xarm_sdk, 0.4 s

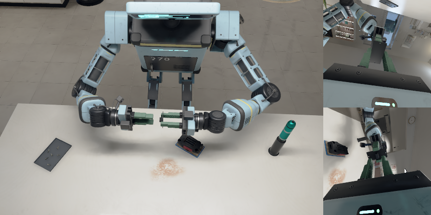R 507 -68 234, 0 100 0, 0 0 100, 26. L 507 -14 235, 0 -100 0, 100 0 0, 33. Base. Camera 1127 16 1073, -63 -4 -78, -6 100 0
right.set_servo_cartesian([507.2, -67.7, 233.7, 90.3, -0.1, 179.8])
right.set_gripper_position(199)
left.set_servo_cartesian([507.3, -13.9, 234.7, 59.5, 89.8, -30.4])
left.set_gripper_position(252)
base.move(0.0, 0.0, 0.0)

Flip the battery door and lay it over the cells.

right.set_servo_cartesian([508.2, -36.3, 232.9, 90.3, -0.2, 179.7])
left.set_servo_cartesian([507.4, -13.8, 234.7, 58.4, 89.8, -31.5])
left.set_gripper_position(0)
base.move(0.0, 0.1, 0.0)
